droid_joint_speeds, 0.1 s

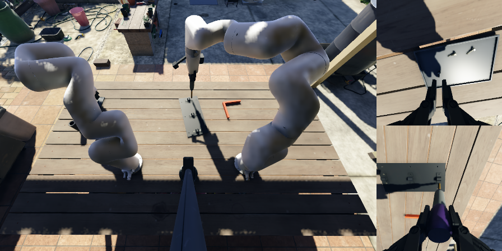R joints 24 16 12 96 -3 68 -66, 517 -20 236, 0 1 -100, 98 21 0, 34. L joints -12 34 -27 106 23 44 115, 517 661 50, 3 0 -100, 23 97 0, 10. Camera -97 0 788, 46 0 -89, 0 -100 0

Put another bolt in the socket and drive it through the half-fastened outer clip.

[0.00, 0.02, 0.00, 0.03, -0.01, -0.05, 0.01, 1.00, 0.00, 0.00, 0.00, 0.00, 0.00, 0.00, 0.00, 0.89]
